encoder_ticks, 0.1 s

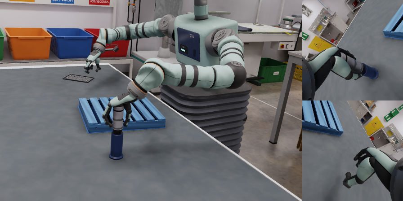R joints 42 71 -32 119 79 -72 48, 505 -246 96, 0 0 -100, 90 43 0, 29, tips 13 11 91, 13 68 91, 5 36 62. L joints 57 69 -36 75 101 -67 10, 634 398 122, 0 0 -100, -94 34 0, 35, tips 13 -14 105, 20 -62 105, 5 -61 105. Torso joints 185. Base. Camera 1022 1295 567, -46 -82 -35, -88 46 9
2521,2855,1683,3401,2947,1227,2594,29,13,11,91,13,68,91,5,36,62,2695,2836,1635,2896,3193,1287,2166,35,13,-14,105,20,-62,105,5,-61,105,185,0,0,2048

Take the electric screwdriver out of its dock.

2521,2855,1683,3400,2947,1227,2594,29,13,10,91,13,68,91,5,36,62,2695,2835,1635,2895,3193,1287,2166,32,13,-13,105,20,-57,105,5,-56,105,185,0,0,2048
